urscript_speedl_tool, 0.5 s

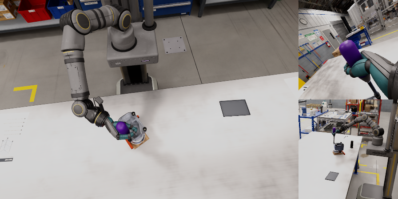R -79 601 187, 96 23 16, 15 5 -99, 0, tips 12 42 101, 17 47 102, 4 39 102. Base. Camera 870, -4 89 46, 100 4 0

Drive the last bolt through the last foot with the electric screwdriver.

speedl(in_tool([0.000, 0.000, 0.000, 0.00, 0.00, 0.00]), a=5)
rq_move(255)
set_thumb([0.000, 0.000, 0.000])
set_index([0.000, 0.000, 0.000])
set_middle([0.000, 0.000, 0.000])
set_base([0.000, 0.000, 0.000])
